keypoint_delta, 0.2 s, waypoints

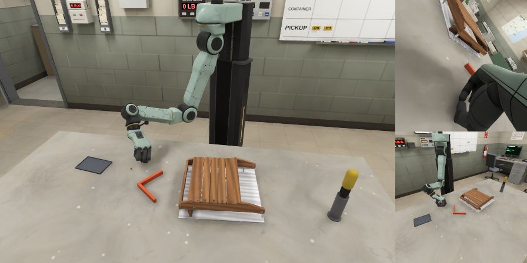R -290 767 951, -16 95 -25, 66 -9 -74, 0, tips 22 46 129, 25 66 131, 8 52 89, -13 48 80. Base. Camera 768, -1 53 85, 100 1 0

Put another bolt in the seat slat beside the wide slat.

R499502500t501502498i501498498m500499496r500500496
